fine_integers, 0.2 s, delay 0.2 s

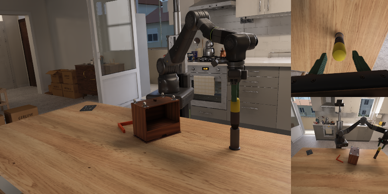R 537 499 237, 0 0 -100, -100 0 0, 62. Base. Camera 1608 633 503, -86 -45 -23, -45 89 -7
53669,49941,23737,22234,-22164,-24,6200,0,0,0

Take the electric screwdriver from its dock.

53708,49998,18400,22235,-22163,-24,6200,-3,8,0
